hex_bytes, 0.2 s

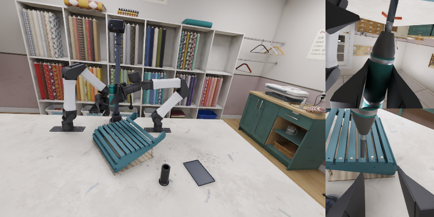R -334 412 861, 39 41 -83, -75 -39 -54, 62. L -274 324 821, -81 25 -53, 54 -4 -84, 37. Camera 556, 4 37 93, 99 -11 0

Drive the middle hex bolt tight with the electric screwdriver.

8008008008008008002D2800800800800800800A28
